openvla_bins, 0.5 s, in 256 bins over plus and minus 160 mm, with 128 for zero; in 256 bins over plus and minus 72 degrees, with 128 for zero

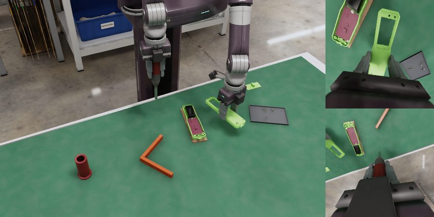R -25 -125 1120, -1 71 70, -97 16 -17, 32. L 246 15 1208, 0 72 69, 80 -42 44, 49. Base. Camera 1682, 1 -72 -69

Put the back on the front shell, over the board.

128 128 128 128 128 128 60 88 127 130 128 155 154 122 128 128 128
